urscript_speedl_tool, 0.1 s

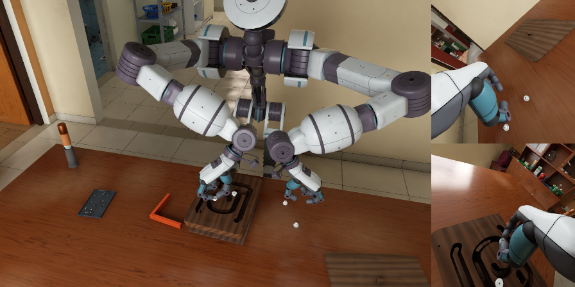R -19 849 912, 0 100 0, -97 0 -25, 2, tips 25 41 134, 27 72 136, 9 55 81. L 295 883 926, -6 99 14, -97 -9 21, 16, tips 24 -33 134, 26 -83 135, 9 -54 93. Base. Camera 971, -1 56 83, 100 2 0

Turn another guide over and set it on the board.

speedl(in_tool([0.000, 0.000, 0.000, 0.00, 0.00, 0.00]), a=5) # right
rq_move(254) # right
set_thumb([0.000, 0.000, 0.000]) # right
set_index([0.000, 0.000, 0.000]) # right
set_middle([0.000, 0.000, 0.000]) # right
speedl(in_tool([0.009, 0.016, 0.078, 0.21, 0.34, 0.15]), a=5) # left
rq_move(222) # left
set_thumb([0.000, 0.000, 0.000]) # left
set_index([0.000, 0.000, 0.000]) # left
set_middle([0.000, 0.000, 0.000]) # left
set_base([0.000, 0.000, 0.00])
